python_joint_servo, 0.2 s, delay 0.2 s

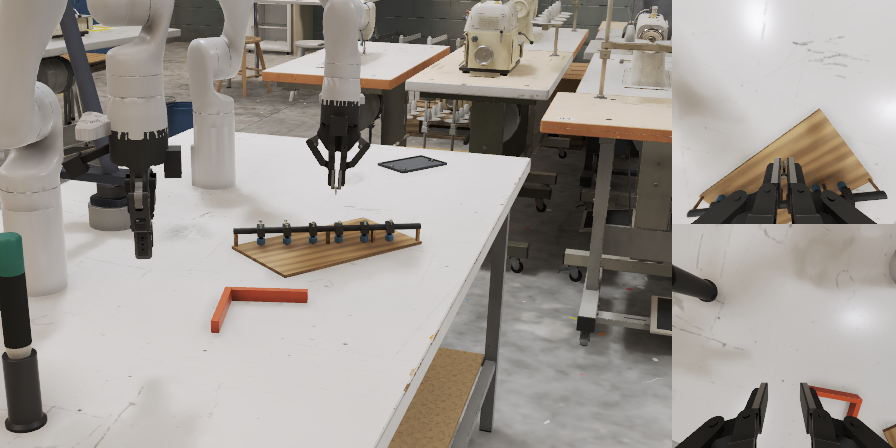R joints 3 15 37 121 -12 48 68, 349 -481 931, 0 -1 -100, -45 89 -1, 34. L joints 35 27 18 118 -28 36 -102, 412 145 862, 1 -15 -99, 96 27 -3, 6. Camera 946 -1486 1326, -30 90 -31, 95 32 1
right.servo_j([0.047, 0.253, 0.645, 2.115, -0.205, 0.830, 1.191])
right.gripper.move(0.034)
left.servo_j([0.608, 0.477, 0.315, 2.054, -0.496, 0.627, -1.773])
left.gripper.move(0.006)

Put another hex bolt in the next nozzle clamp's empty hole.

left.servo_j([0.473, 0.515, 0.056, 2.034, -0.696, 0.540, -1.531])
